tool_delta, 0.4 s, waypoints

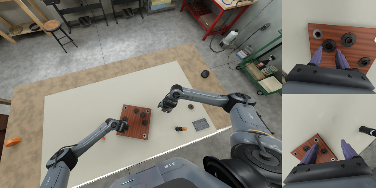R 190 791 173, -1 100 0, 84 1 -54, 76. L -151 938 28, -1 100 1, 27 -1 96, 44. Base. Camera 1022, 0 93 36, 100 0 0

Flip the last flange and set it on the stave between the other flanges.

R500500500 L500500497500500500500
